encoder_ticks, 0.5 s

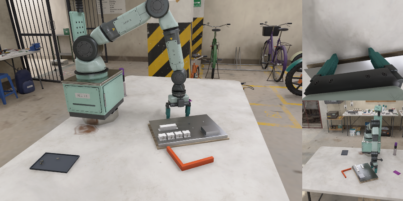R joints -13 57 -2 112 11 12 65, 417 54 775, -1 0 -100, 90 45 -1, 94. Camera 550 -932 1271, -25 89 -37, 97 26 -2
1901,2695,2023,3318,2171,2187,2787,94

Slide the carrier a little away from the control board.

1898,2695,2016,3319,2171,2183,2790,94
